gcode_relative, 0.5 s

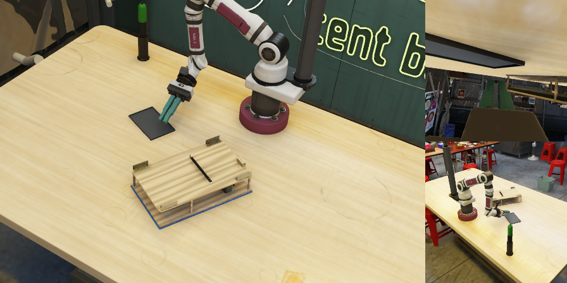R 242 -251 46, 91 5 -40, -8 100 -5, 6. Camera 1498 624 1301, -66 -36 -66, -52 85 5

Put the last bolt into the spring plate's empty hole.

G91 G1 X40.8 Y35.3 Z58.5 A-13.2 B8.8 C27.4 S0.1
